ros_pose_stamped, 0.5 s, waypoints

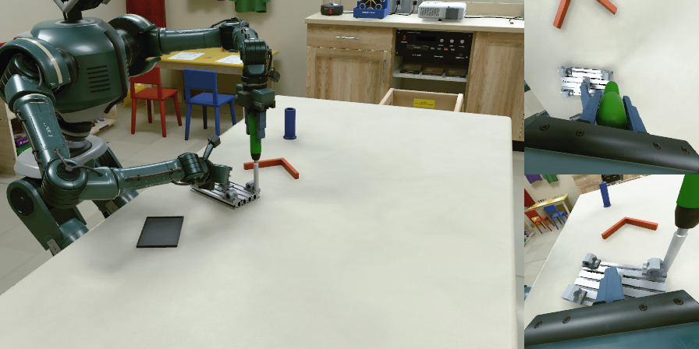R 414 55 59, 0 89 -46, 100 0 1, 0. L 509 66 196, 0 0 -100, 87 -50 0, 36. Base. Camera 1052 -1245 682, -34 85 -39, 93 37 -1
right_pose: {position: {x: 0.4145, y: 0.0550, z: 0.0588}, orientation: {x: -0.602, y: -0.607, z: -0.369, w: 0.366}}
right_gripper: {position: 0.0000}
left_pose: {position: {x: 0.5092, y: 0.0657, z: 0.1956}, orientation: {x: 0.865, y: 0.502, z: -0.001, w: 0.002}}
left_gripper: {position: 0.0362}
base: {forward: 0.0000, left: 0.0000, turn_left: 0.000}

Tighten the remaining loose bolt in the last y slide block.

right_pose: {position: {x: 0.4138, y: 0.0542, z: 0.0541}, orientation: {x: -0.604, y: -0.608, z: -0.364, w: 0.364}}
left_pose: {position: {x: 0.5092, y: 0.0658, z: 0.1913}, orientation: {x: 0.866, y: 0.501, z: -0.003, w: 0.002}}
left_gripper: {position: 0.0262}
